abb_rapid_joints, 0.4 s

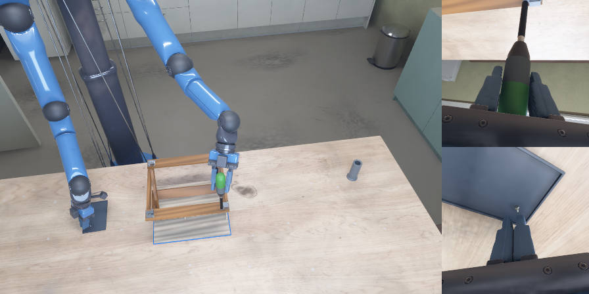R joints 3 15 54 -16 -64 74, 512 -295 792, 8 -25 -96, 95 32 0, 6. L joints 7 53 37 32 -64 -54, 815 194 1101, 49 -42 -76, 65 76 0, 38. Torso joints 832. Base. Camera 1428 -93 2051, -60 29 -74, 46 89 -3
T_ROB_R: MoveAbsJ [3.4,14.8,54.4,-15.5,-63.7,74.3], vmax, fine, tool0;
T_ROB_R: g_MoveTo 6.0;
T_ROB_L: MoveAbsJ [6.6,53.3,36.7,31.7,-63.9,-54.4], vmax, fine, tool0;
T_ROB_L: g_MoveTo 38.0;
Set_torso [832.0];
Set_base [0.0,0.0,0.0];

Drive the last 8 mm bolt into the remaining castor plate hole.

T_ROB_R: MoveAbsJ [3.4,15.1,53.8,-15.6,-63.6,74.4], vmax, fine, tool0;
T_ROB_R: g_MoveTo 8.0;
T_ROB_L: MoveAbsJ [6.6,54.4,32.9,32.4,-61.7,-55.9], vmax, fine, tool0;
T_ROB_L: g_MoveTo 28.6;
Set_base [-0.1,-0.1,0.0];
